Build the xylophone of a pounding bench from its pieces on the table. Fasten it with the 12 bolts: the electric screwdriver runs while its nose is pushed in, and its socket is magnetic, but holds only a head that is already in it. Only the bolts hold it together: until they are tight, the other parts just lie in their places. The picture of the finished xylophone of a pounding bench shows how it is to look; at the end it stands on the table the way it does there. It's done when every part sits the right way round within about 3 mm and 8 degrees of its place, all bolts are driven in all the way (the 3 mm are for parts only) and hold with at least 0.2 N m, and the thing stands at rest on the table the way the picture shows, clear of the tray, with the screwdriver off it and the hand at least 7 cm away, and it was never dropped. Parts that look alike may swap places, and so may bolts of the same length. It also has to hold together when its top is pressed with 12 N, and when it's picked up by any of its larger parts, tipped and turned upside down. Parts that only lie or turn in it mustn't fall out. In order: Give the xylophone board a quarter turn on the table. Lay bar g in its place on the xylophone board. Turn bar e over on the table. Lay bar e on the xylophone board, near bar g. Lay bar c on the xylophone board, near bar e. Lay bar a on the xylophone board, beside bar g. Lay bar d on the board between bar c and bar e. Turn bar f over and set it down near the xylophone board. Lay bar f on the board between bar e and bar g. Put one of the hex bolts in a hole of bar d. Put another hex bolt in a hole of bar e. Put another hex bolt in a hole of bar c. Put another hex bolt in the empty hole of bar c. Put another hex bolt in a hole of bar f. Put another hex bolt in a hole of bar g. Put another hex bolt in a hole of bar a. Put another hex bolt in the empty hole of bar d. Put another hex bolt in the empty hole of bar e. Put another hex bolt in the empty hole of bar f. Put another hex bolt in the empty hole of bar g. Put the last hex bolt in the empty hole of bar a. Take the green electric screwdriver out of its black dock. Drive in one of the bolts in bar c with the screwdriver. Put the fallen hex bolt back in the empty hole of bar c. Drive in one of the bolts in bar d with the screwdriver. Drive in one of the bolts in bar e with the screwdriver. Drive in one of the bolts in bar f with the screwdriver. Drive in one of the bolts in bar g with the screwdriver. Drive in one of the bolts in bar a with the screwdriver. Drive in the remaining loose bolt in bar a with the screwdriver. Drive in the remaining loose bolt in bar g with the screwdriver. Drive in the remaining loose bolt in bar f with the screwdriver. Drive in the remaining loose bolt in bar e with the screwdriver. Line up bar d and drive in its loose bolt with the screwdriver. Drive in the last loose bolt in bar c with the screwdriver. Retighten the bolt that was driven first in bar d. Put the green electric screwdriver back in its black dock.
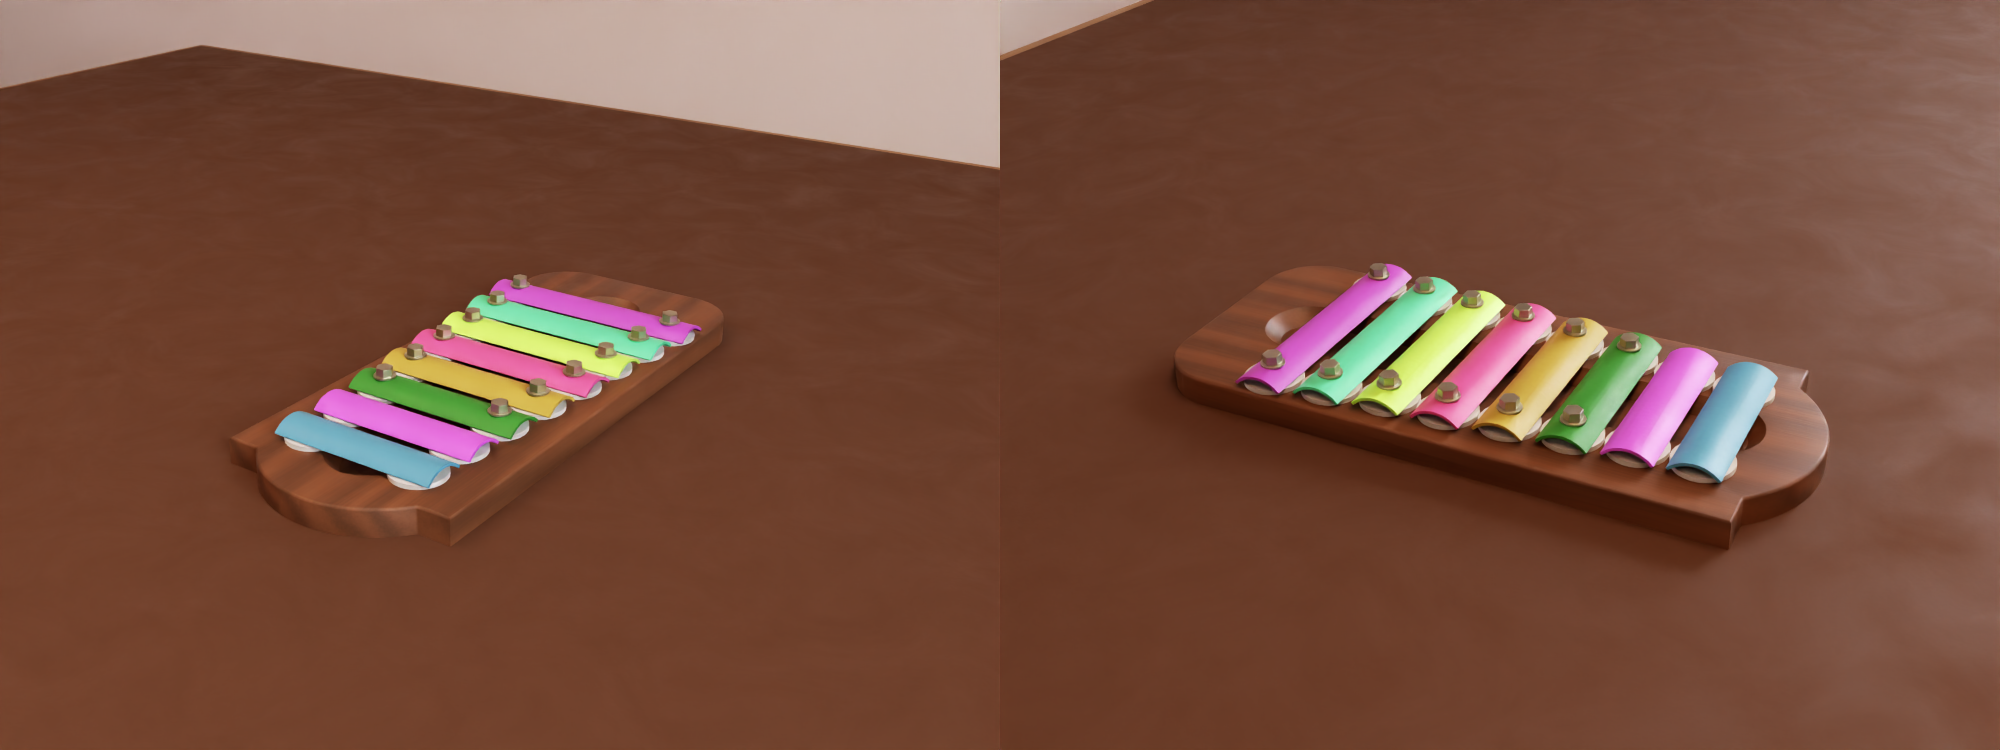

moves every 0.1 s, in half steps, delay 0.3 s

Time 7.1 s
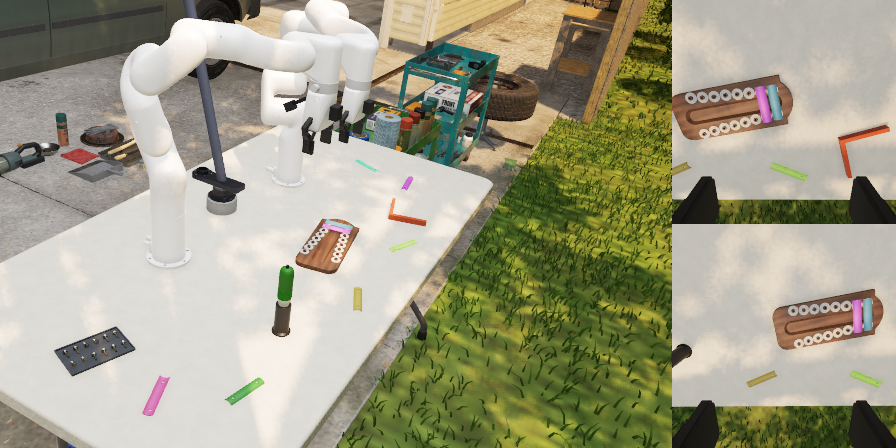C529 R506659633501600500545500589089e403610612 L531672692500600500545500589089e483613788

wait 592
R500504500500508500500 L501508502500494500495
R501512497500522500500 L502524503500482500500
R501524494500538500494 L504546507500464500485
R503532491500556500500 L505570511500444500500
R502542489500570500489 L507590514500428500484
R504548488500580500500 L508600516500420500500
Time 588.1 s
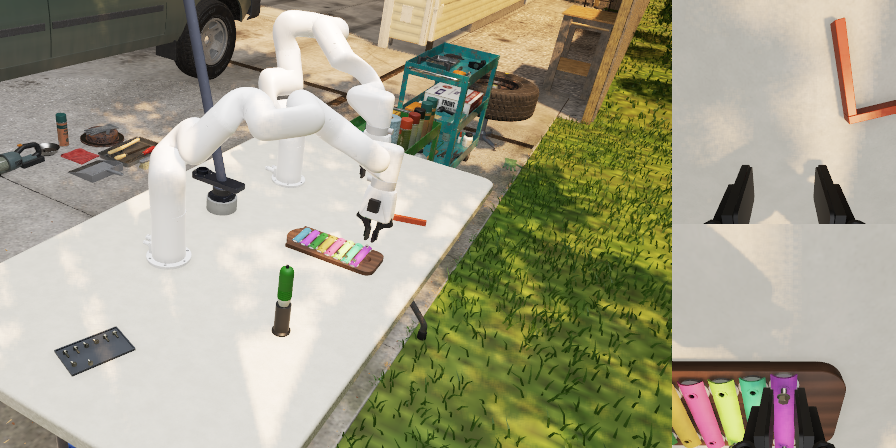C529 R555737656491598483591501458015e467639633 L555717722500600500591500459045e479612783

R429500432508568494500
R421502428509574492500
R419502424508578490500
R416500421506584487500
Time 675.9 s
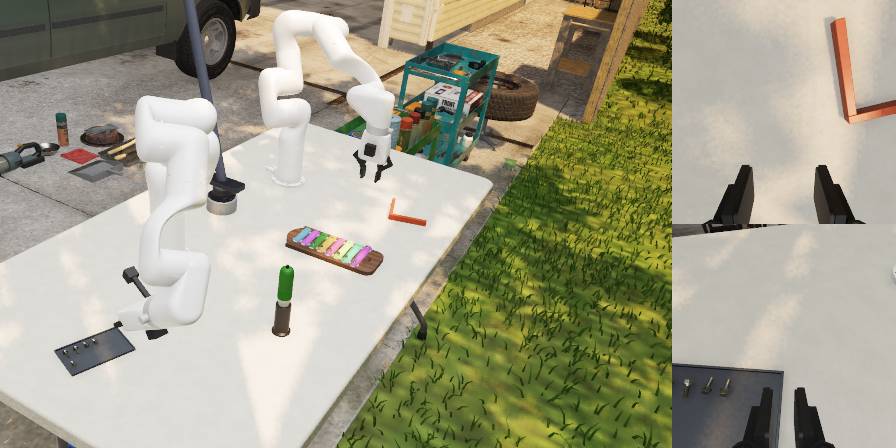C529 R406734527442559556570500572015e431629573 L555717722500600500591500459045e479612783

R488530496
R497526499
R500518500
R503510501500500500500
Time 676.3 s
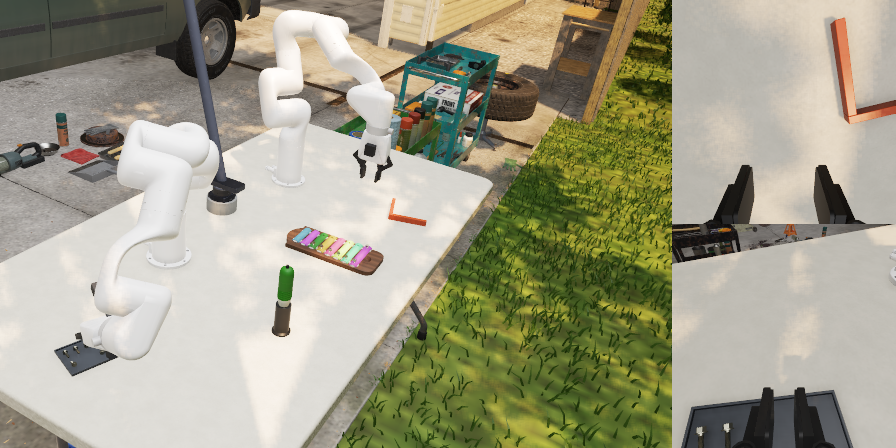C529 R393738522449550570580500559015e429641561 L555717722500600500591500459045e479612783

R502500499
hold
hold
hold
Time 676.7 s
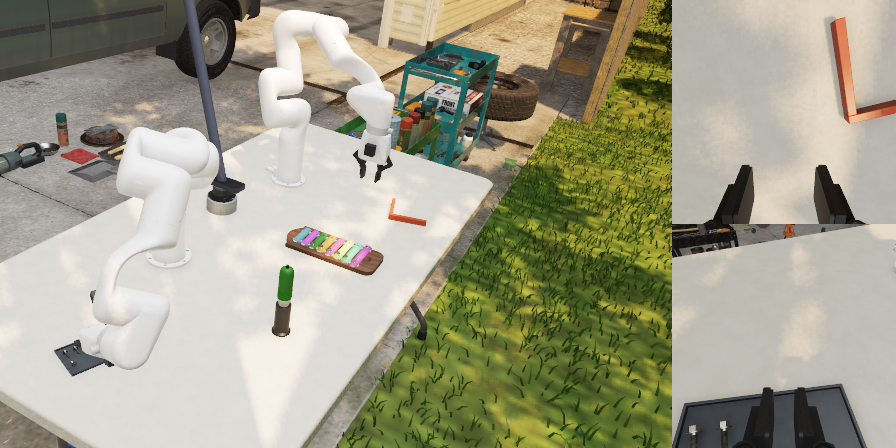C529 R392742522449550570581500559015e430643559 L555717722500600500591500459045e479612783

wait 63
R500494500
R499482498
R493474493500494500500
R482476483500480500500
R480490480500476500500
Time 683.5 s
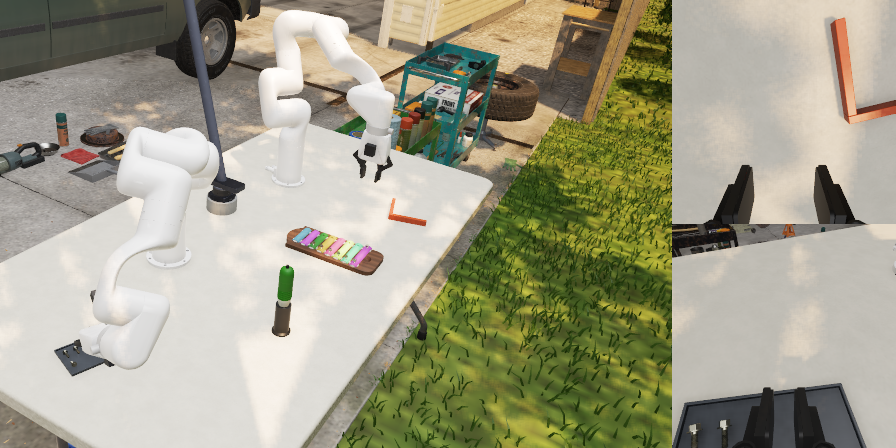C529 R393741522449550570581500559015e430643559 L555717722500600500591500459045e479612783

R486508486500484500500
R492522496500494500500
R498526501
R500518500
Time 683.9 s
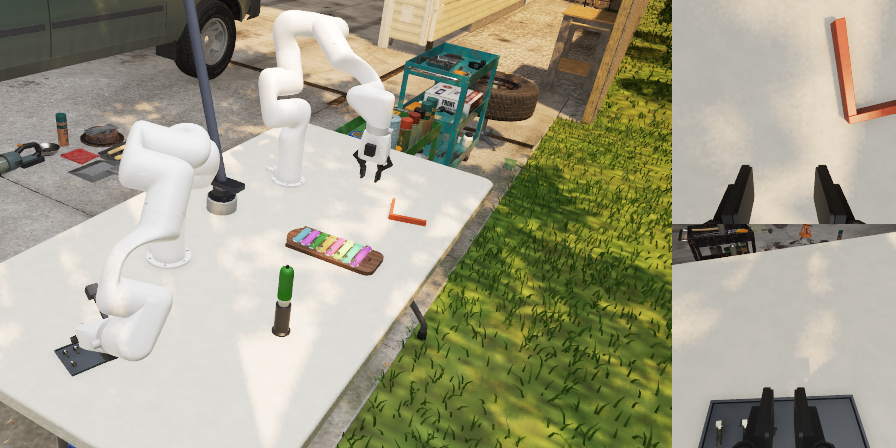C529 R390737519442550564574500567015e430640562 L555717722500600500591500459045e479612783

hold
hold
hold
hold
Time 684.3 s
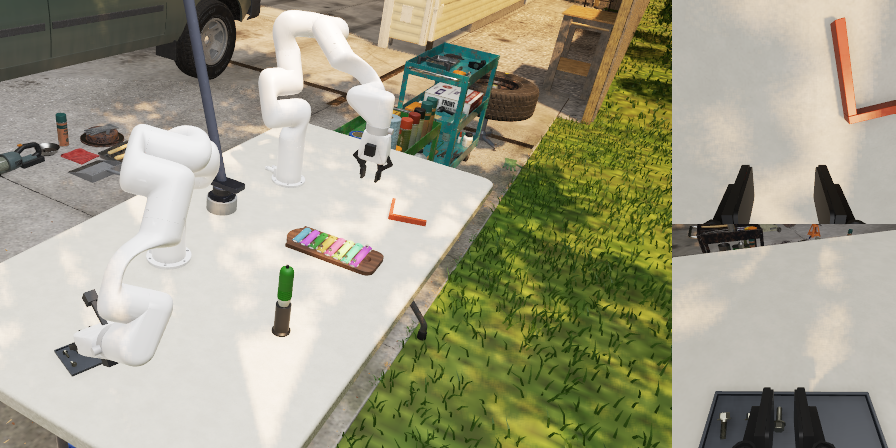C529 R389741518440550562572500569015e431642561 L555717722500600500591500459045e479612783

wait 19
R499502498
hold
R496504498
R496504498
R496506498500502500500
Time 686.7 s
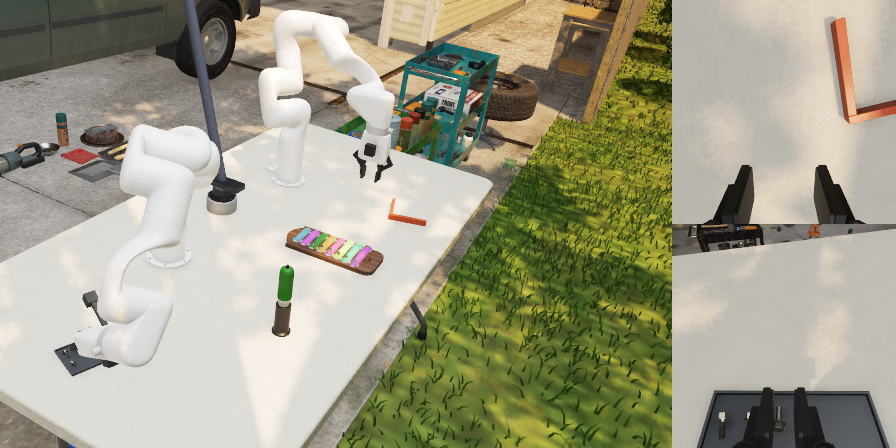C529 R389742518440550562572500569015e431642560 L555717722500600500591500459045e479612783

R499506498
R497506499
R498508501
R500508500
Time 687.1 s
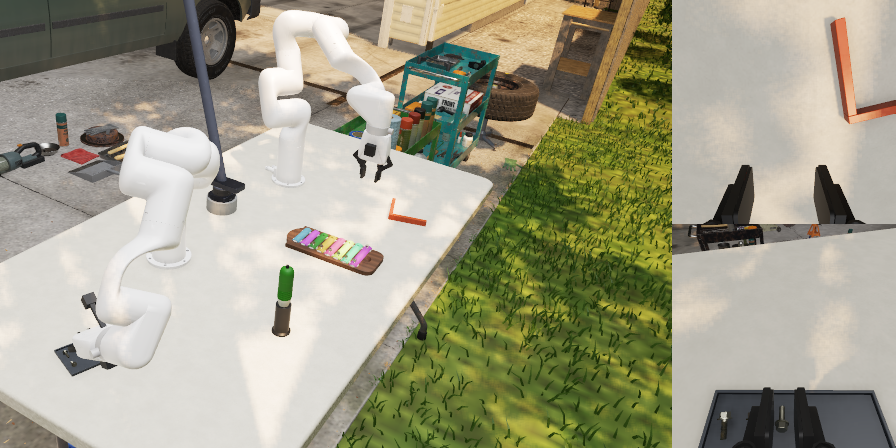C529 R388743518440550563572500569015e431643560 L555717722500600500591500459045e479612783

R501510502
R501508502
hold
hold
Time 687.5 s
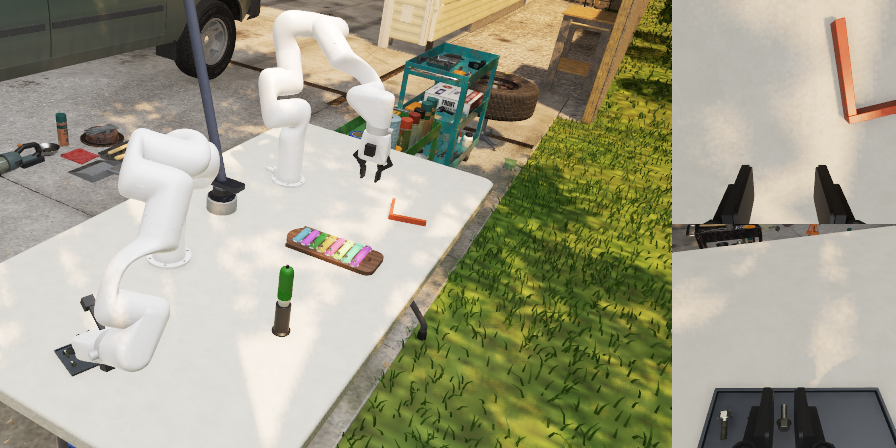C529 R388744518441550563573500569015e431644559 L555717722500600500591500459045e479612783

R500500500500500500493
hold
hold
hold
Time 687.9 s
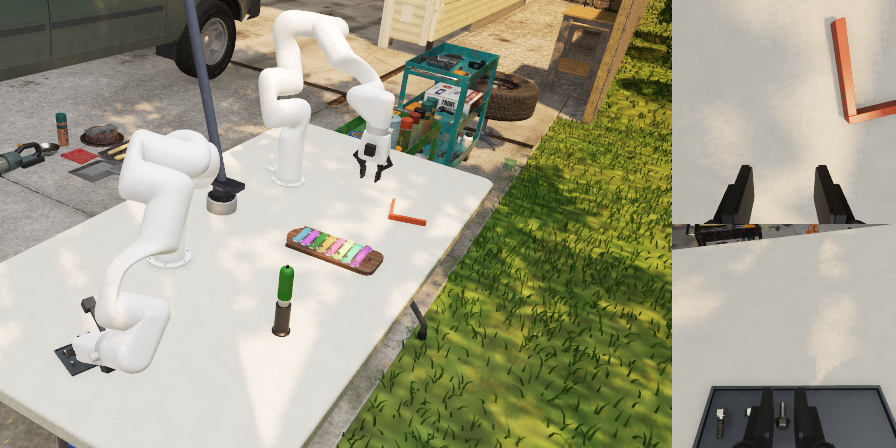C529 R388745518440550563573500569015e431645559 L555717722500600500591500459045e479612783

hold
R500500500500500500496
R500500500500500500504
hold
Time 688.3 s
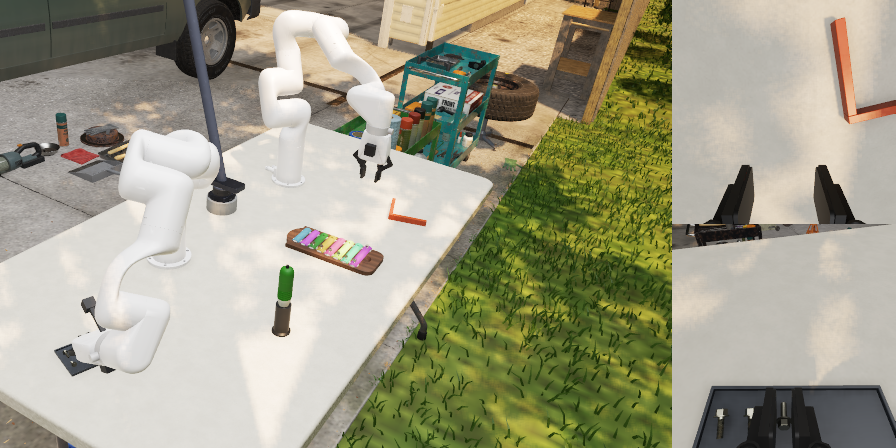C529 R388745518440550563573500569011e431645559 L555717722500600500591500459045e479612783

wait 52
R500488500
R500472500
R514460507495498496500
R533462521492496491500
R560474532487494487500e492434556
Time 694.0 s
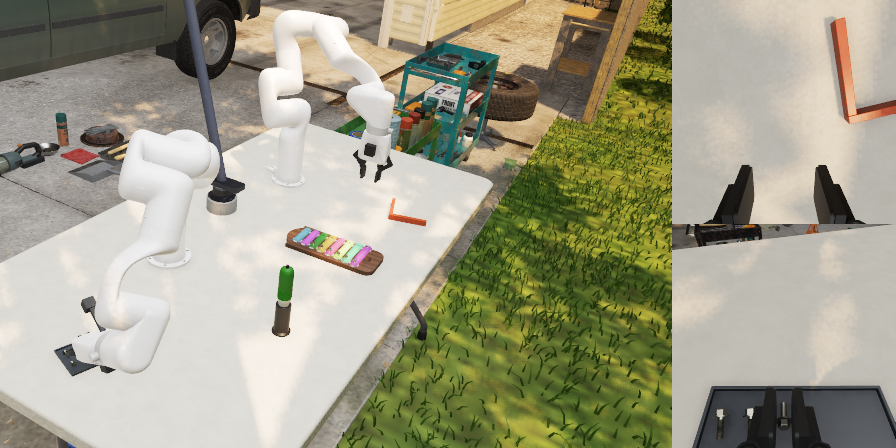C529 R388745518440550563573500569010e431644559 L555717722500600500591500459045e479612783

R579488546483492482500
R590496553478490478500
R597496556477488477500
R591496557479484476500
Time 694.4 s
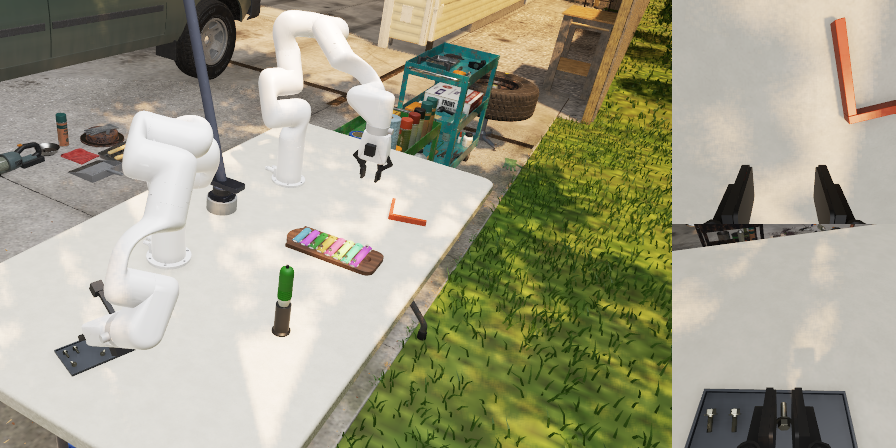C529 R395737522442557558571500571010e430634567 L555717722500600500591500459045e479612783

R593496561481476474500
R591496557483468475500
R591498562485460474500
R590496563487450473500
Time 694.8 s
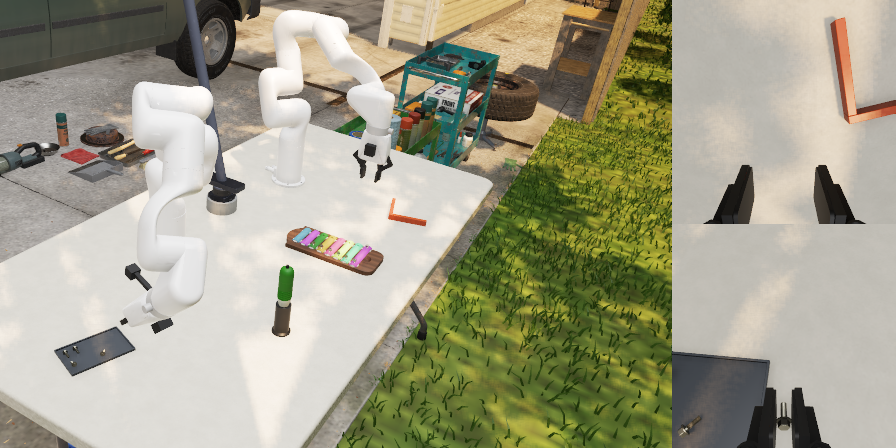C529 R414737533448573543564500577010e427620584 L555717722500600500591500459045e479612783

R586496561490446473500
R590494563493438471500
R586496565497434473500
R586494565498430472500
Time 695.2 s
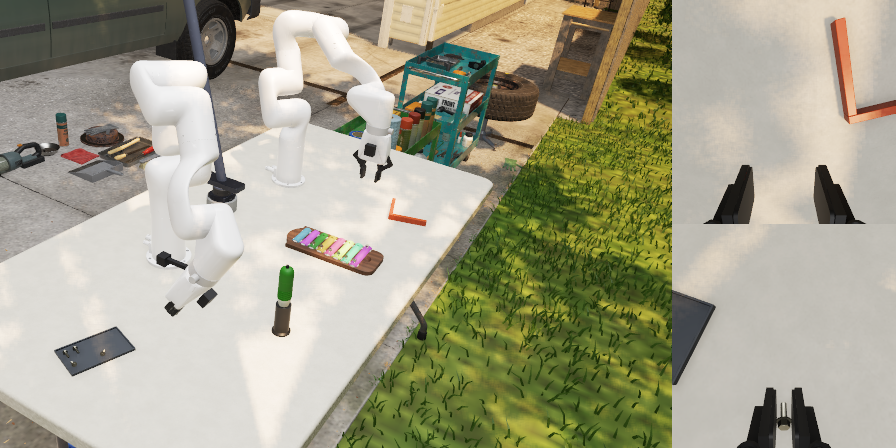C529 R433736546453586520539500592010e420612602 L555717722500600500591500459045e479612783

R587494570503426472500
R587494567508424473500
R587494567512424475500
R589492568513422477500
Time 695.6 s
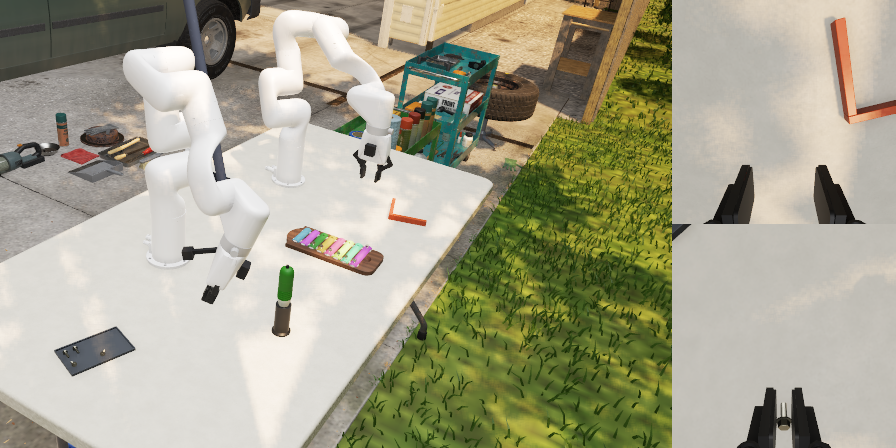C529 R452735560467594497492500600010e411610617 L555717722500600500591500459045e479612783

R591492572516420477500
R586494572519420482500
R586494572522418486500
R584494572521414491500
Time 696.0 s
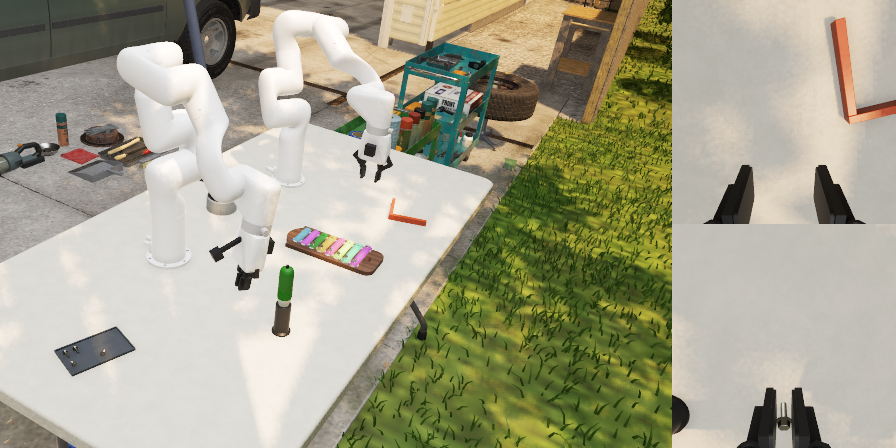C529 R471733575489599491439501580010e405610622 L555717722500600500591500459045e479612783

R585494573520410494500
R579496575515408497500
R581496578514406500500
R578498578511402502500
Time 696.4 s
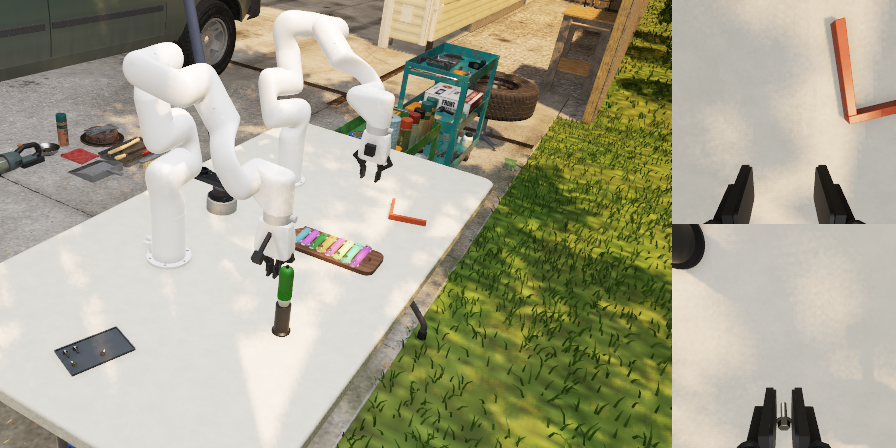C529 R489732590501600502405501531010e408610619 L555717722500600500591500459045e479612783

R577500581507396503500
R572504579503396501500
R572504584502392499500
R570504583499392498500
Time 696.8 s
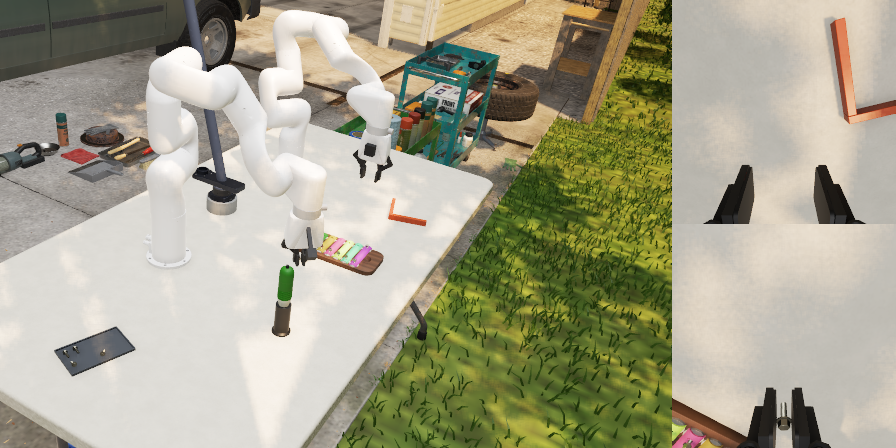C529 R505731606496599511407501463010e422611616 L555717722500600500591500459045e479612783

R572502587498388497500
R571504585499388496500
R572506584501388494500
R571506585502388496500
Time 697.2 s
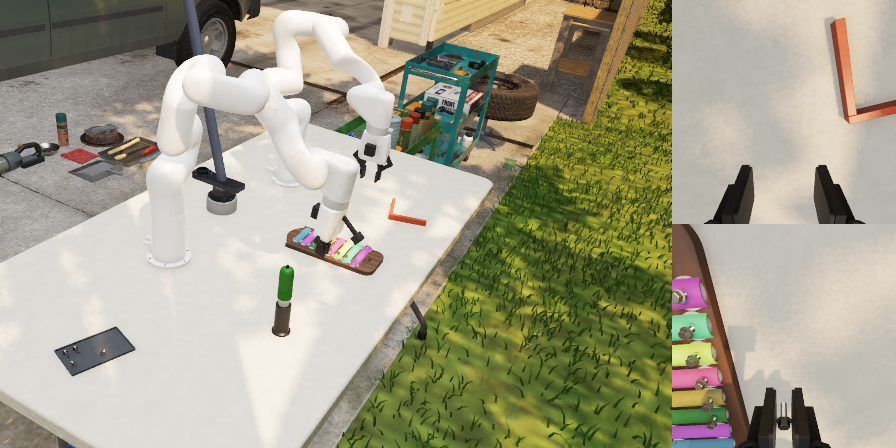C529 R521732624489599506461501408010e437615617 L555717722500600500591500459045e479612783

R571502585501388494500
R565504577502398496500
R555506569502410496500
R538512547501436497500
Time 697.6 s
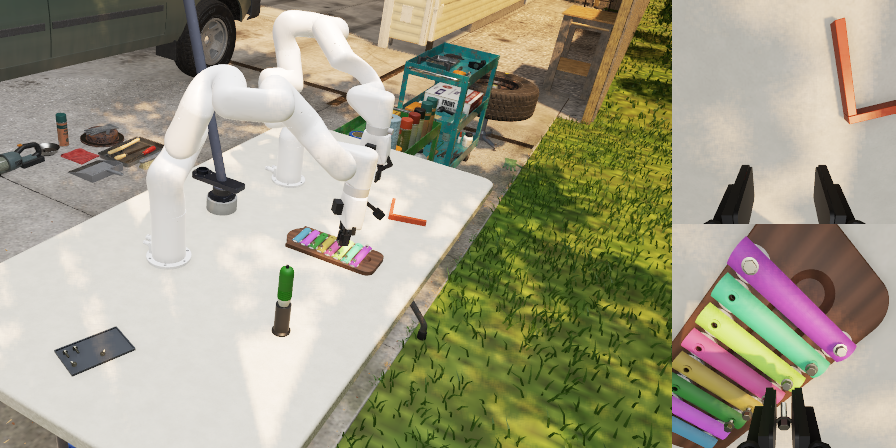C529 R536733642491600497541501409010e450622620 L555717722500600500591500459045e479612783

R520518527501464497500
R509522511502484499500
R504524502
R502514499
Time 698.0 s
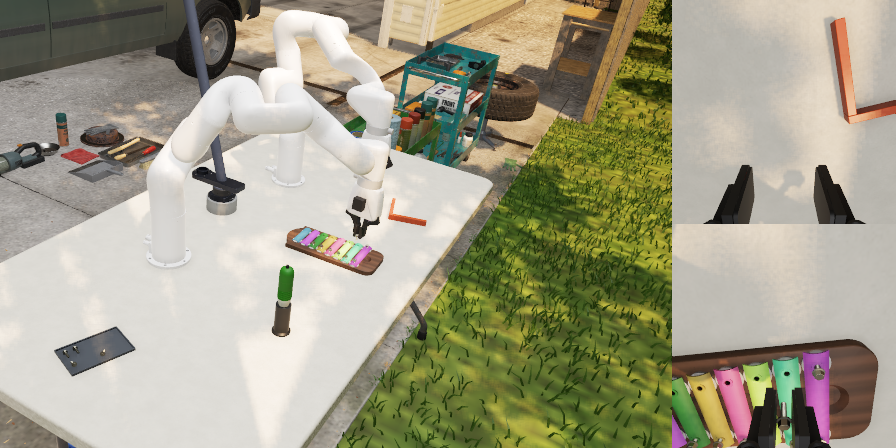C529 R547734656497600493588500452010e460629623 L555717722500600500591500459045e479612783

hold
hold
hold
hold
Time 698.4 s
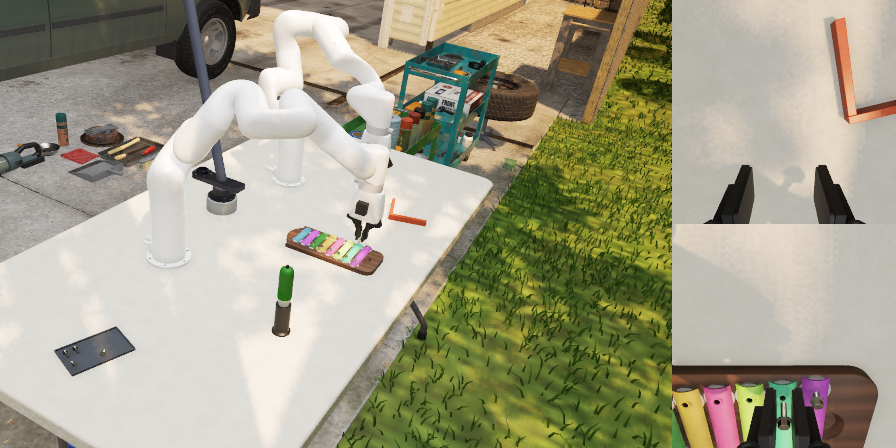C529 R548739657497600494591500458010e462631623 L555717722500600500591500459045e479612783

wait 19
R500504500497500499500
R499506503495498496500
R499506503
R500504500
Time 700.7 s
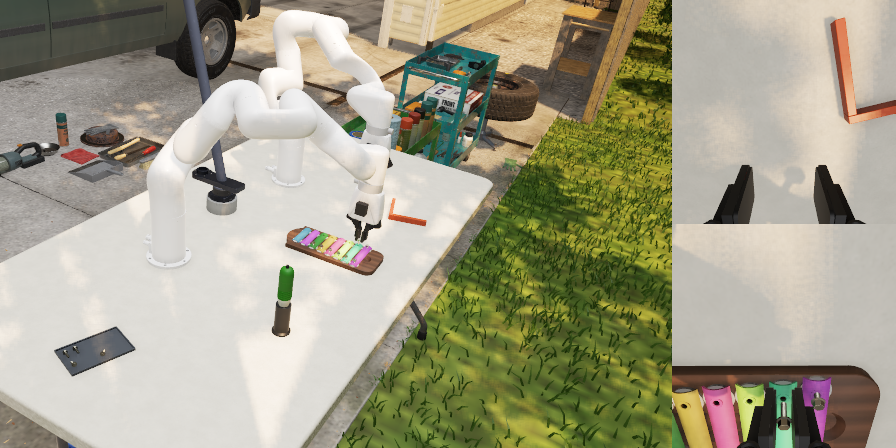C529 R548739657497600494591500458010e462631623 L555717722500600500591500459045e479612783

hold
R498504501
hold
R499502498
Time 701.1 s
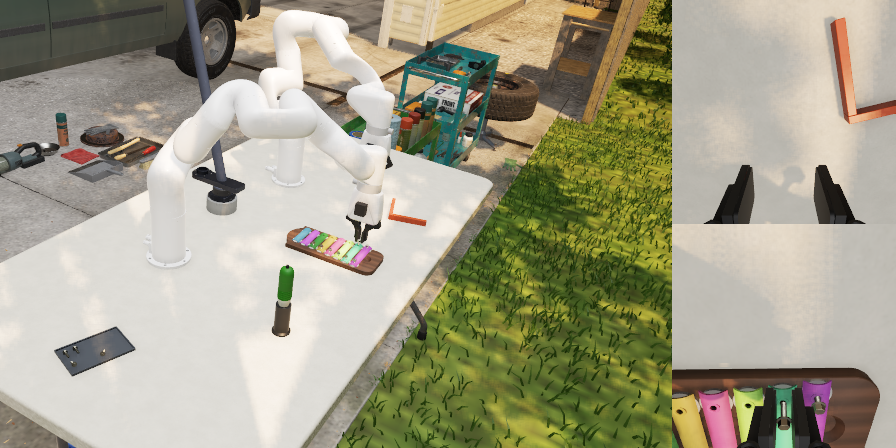C529 R548740657499600492591497459010e462631624 L555717722500600500591500459045e479612783

hold
hold
R499500498
hold
